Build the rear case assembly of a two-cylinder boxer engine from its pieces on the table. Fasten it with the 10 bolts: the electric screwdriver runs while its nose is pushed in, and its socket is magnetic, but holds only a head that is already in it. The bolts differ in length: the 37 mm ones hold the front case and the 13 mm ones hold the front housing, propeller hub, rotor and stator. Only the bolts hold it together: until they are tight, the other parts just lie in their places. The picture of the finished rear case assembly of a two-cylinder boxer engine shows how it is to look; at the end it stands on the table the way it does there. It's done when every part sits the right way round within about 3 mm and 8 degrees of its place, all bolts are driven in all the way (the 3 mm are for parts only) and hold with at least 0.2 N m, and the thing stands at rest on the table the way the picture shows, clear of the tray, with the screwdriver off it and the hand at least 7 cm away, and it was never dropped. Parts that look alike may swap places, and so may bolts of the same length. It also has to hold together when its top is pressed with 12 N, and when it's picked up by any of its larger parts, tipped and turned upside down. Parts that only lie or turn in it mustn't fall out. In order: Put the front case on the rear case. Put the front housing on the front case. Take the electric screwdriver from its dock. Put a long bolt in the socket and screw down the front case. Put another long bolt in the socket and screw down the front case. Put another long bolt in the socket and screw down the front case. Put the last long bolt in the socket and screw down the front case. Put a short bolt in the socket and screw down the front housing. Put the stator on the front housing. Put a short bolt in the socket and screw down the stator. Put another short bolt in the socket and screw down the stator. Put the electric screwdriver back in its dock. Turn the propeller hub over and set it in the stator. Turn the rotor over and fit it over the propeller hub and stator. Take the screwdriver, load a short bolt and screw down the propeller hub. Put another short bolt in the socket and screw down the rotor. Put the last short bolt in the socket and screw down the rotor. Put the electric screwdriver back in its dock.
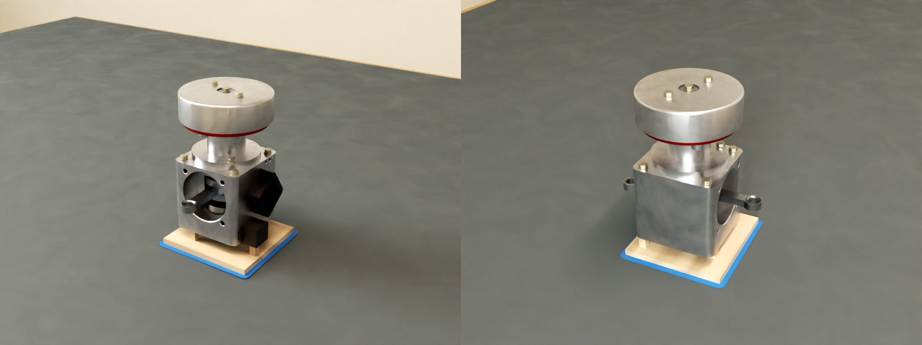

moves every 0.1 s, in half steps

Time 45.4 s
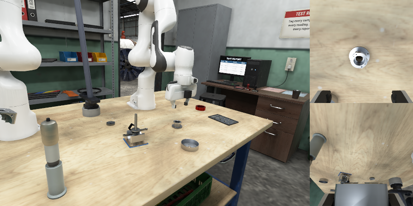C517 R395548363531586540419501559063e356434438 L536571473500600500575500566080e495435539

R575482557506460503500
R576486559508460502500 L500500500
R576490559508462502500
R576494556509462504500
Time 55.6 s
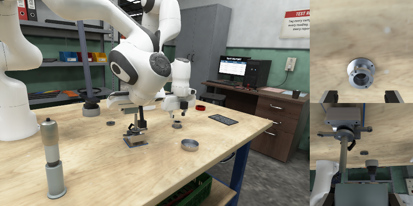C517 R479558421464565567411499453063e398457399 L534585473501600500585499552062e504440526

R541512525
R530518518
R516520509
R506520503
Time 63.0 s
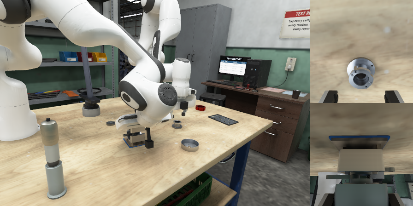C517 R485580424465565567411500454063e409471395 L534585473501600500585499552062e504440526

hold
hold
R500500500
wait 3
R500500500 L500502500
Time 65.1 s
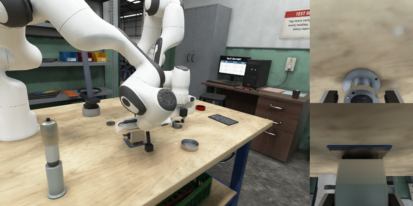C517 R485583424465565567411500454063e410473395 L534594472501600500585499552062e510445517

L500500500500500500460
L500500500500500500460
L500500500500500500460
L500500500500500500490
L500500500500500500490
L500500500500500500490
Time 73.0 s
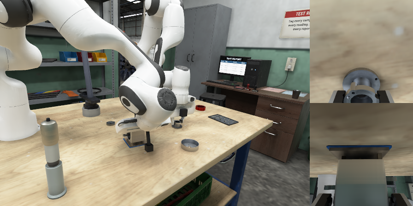C517 R485583424465566567411499454078e410473395 L534594473500600500585500552041e510445517

R500476500 L499480494
R500464500 L499470485500498500500
R499452498 L497458470
R497444499 L496452455500496500500
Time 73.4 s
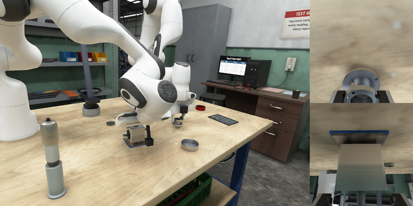C517 R484576424465566567411500454078e407469396 L533588469501600500585500553041e507442521

R494436494497498499500 L489450435500496500500
R491434484494498497500 L484452420500496500500
R483432468491498491500 L477452417500496500500
R474430453487496489484 L472452420498494501500
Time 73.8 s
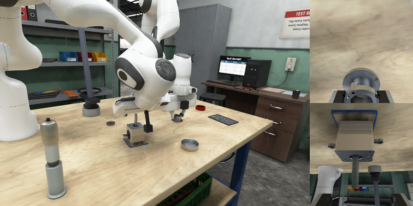C517 R482562421467570564412500453078e400459400 L530578454501600500583499556041e502440523

R466430441483494486500 L467454422498494501500
R459434434480494484500 L463456424500494500500
R455440427478494485500 L457456426500496500500
R454444420478494485500 L453454430498496501500
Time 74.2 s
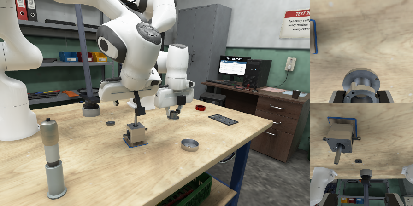C517 R474548407473581552414504449062e387446408 L522568438501600500580499560041e499440522

R452448417478494485500 L444458435498496501500
R449450416478494485500 L438460436500496500500
R449454416477494487500 L433462443500494500500
R450458413477494487500 L428462453498494501500
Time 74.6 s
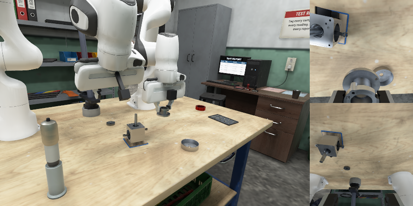C517 R464538389481591537417505445062e376439417 L510560425501600500578499563041e496441520

R447462412476492486500 L421472468499496503500
R445464412476492486500 L419480485501496502500
R442468411477494487500 L421494507500494500500
R445474412477494487500 L428504523
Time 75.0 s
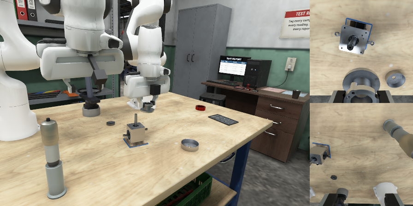C517 R452530371489597521420504440062e367435426 L493555421500600500575500566041e492440521

R449486412477494487500 L446514530498496501500
R451494415477494487500 L463518527
R456504428479494491500 L478516519501498502500
R467510443485496493500 L489510508
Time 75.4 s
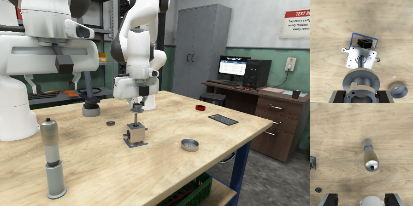C517 R442528355497600507423502436062e363434429 L484558426500600499574501568041e489439523

R480516463490498494500 L495506503
R489514481494498497500
R497508495
hold
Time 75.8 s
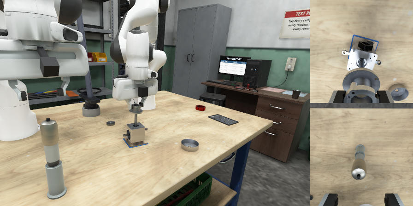C517 R438531348500600500425500434062e362434429 L483560427500600499574501568041e489439522

hold
hold
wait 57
L500502500502498499500
L500506500
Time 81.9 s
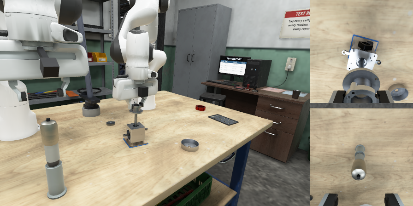C517 R438531348500600500425500434062e362434429 L483560427500600500573500568041e489440522

L500508500
L500510500
L500512500
L500512500
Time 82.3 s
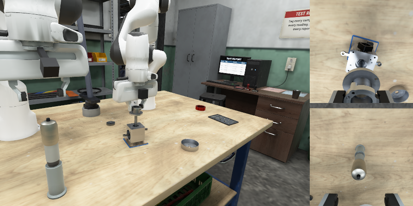C517 R438531348500600500425500434062e362434429 L483562427500600500573500568041e490440520

L500512500
L500512500
L500512500
L500510500
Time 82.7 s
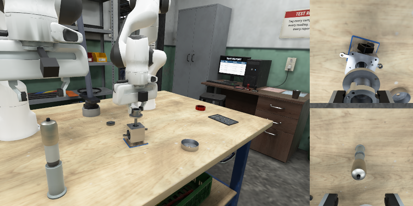C517 R438531348500600500425500434062e362434429 L483564427500600500573500568041e490441519

L500512500
L500512500
L501512502
L500510500
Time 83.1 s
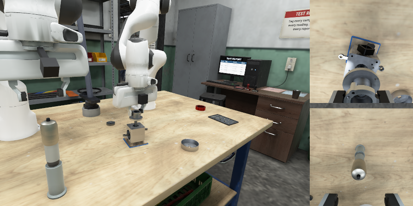C517 R438531348500600500425500434062e362434429 L483567427500600500573500568041e491442517

L498512501
L498512501
L500512500
L502510499
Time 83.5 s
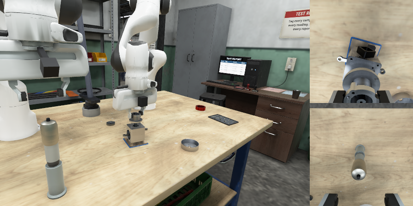C517 R438531348500600500425500434062e362434429 L483570427500600500573500568041e491443515

L500510500
L500510500
L498512501
L498510501
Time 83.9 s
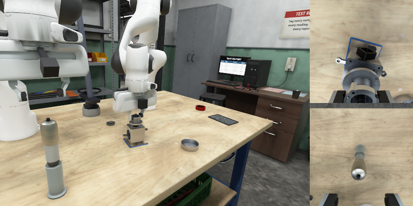C517 R438531348500600500425500434062e362434429 L483572427500600500573500568041e491444514

L499508498
L499506498
hold
L500500500
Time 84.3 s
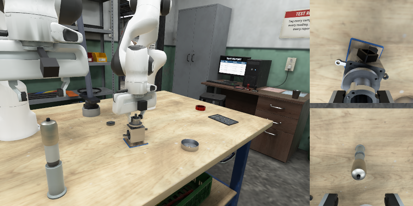C517 R438531348500600500425500434062e362434429 L483573427500600500573500568041e491444513

hold
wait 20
L500504500
L501510502
L501516502
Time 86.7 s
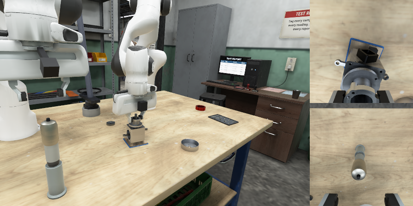C517 R438531348500600500425500434062e362434429 L483574427500600500573500568041e491445512

L503512501
L500506500
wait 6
R499508503 L501502502
R498520505 L501502502500500500515
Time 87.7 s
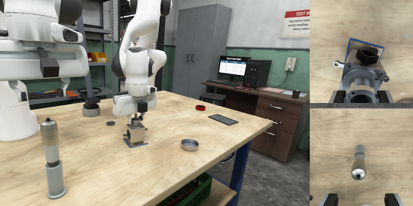C517 R438531348500600500425500434062e362434429 L483575427500600500573500568041e492445511

R499538510
R498550513
R496558514 L500500500
R495558512
